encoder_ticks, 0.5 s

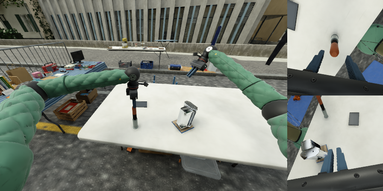R joints 79 37 -57 69 -69 105 -76, 914 -244 374, -26 56 -79, 91 42 0, 10. L joints 86 47 -82 121 -90 96 -2, 653 149 256, 0 1 -100, -97 -26 0, 56. Torso joints 654. Base. Camera 153 12 671, 82 12 -56, 14 -99 0
2949,2464,1401,2837,1263,3243,1186,10,3023,2584,1119,3422,1022,3143,2028,56,654,0,0,2048

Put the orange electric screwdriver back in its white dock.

2944,2465,1400,2839,1260,3238,1181,10,3018,2582,1140,3423,1028,3159,2030,56,662,0,0,2048
